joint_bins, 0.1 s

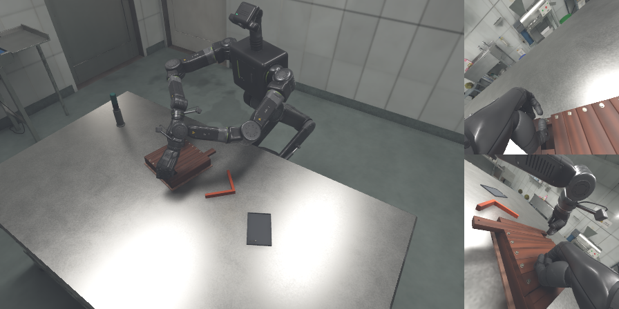R joints 82 24 -88 92 46 -32 35, 572 74 38, 22 28 -93, 60 71 36, 0, tips 34 68 98, 21 43 63, 5 40 64, -10 38 59, -22 37 55. L joints 75 20 -48 61 25 -80 50, 716 226 55, 0 0 -100, -92 -40 0, 1, tips 17 -34 106, 18 -57 108, 6 -43 74, -10 -40 66, -21 -39 60. Torso joints 190. Base. Camera 1043 1152 1059, -43 -59 -68, -81 59 1

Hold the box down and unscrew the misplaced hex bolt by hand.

128 128 128 128 128 128 128 0 128 128 128 128 128 128 128 128 128 128 128 128 128 128 128 128 128 128 127 128 129 128 0 128 127 128 128 128 128 128 128 128 128 128 128 128 128 128 128 128 128 128
